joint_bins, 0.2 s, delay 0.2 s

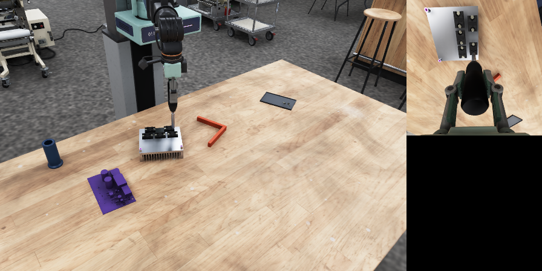R joints 25 90 63 63 1 -90 -86, 579 -247 186, 0 1 -100, -87 49 0, 33. Torso joints 685. Base. Camera 1345 -762 723, -60 52 -61, 63 78 4

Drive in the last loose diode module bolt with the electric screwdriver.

128 128 128 128 128 128 128 39 128 128 128 128
